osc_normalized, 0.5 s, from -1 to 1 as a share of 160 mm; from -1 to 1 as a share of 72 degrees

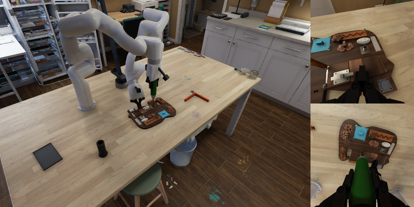R 399 -2 216, 1 -1 -100, 14 -99 1, 37. L 343 -79 46, 73 -26 -63, -33 -94 1, 0. Camera 1099 -630 826, -57 53 -63, 66 75 2

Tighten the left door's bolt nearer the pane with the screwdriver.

[-0.003, 0.004, 0.026, 0.000, 0.000, 0.000, 0.99, 0.000, 0.000, 0.000, 0.000, 0.000, 0.000, 1.00]
